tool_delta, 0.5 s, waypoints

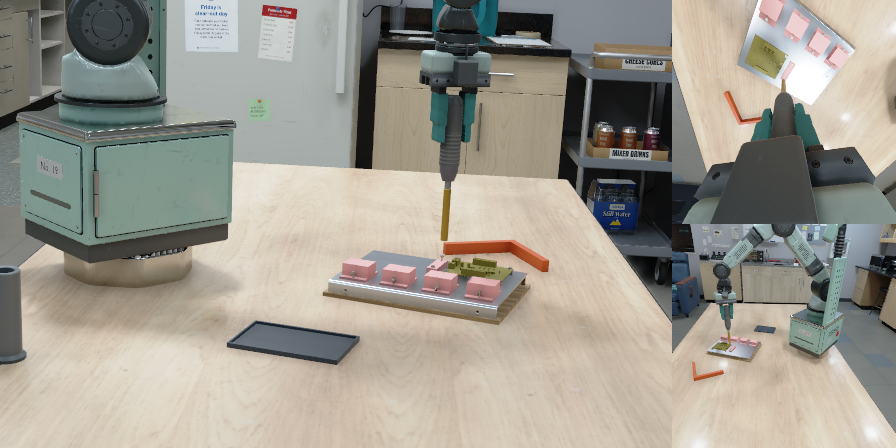R 186 269 1671, 0 100 1, -95 0 -32, 31. Camera 502, 1 24 97, 100 -4 0

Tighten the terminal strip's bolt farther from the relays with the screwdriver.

R497500515500501500469
